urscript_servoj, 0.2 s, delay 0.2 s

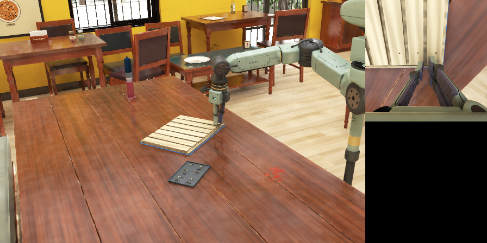R joints 105 102 -97 89 -83 80 39, 509 -514 44, 2 -11 -99, -82 -57 4, 11. Torso joints 595. Base. Camera 1225 836 690, -35 -85 -39, -92 40 -5
servoj([1.8254, 1.7770, -1.6951, 1.5544, -1.4556, 1.4043, 0.6771])
rq_move(231)
set_torso([0.595])
set_base([0.000, 0.000, 0.0000])

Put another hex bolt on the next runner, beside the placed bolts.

servoj([1.7543, 1.7883, -1.6718, 1.6401, -1.4365, 1.4337, 0.8299])
